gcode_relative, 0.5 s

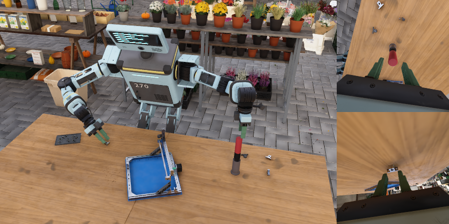R 502 -149 32, 13 70 -70, -98 19 0, 28. L 548 627 257, 0 0 -100, 97 26 1, 50. Base. Camera 1898 658 1190, -81 -24 -53, -28 96 -2

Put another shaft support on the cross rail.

T1 G91 G1 X0.3 Y-1.1 Z-10.6
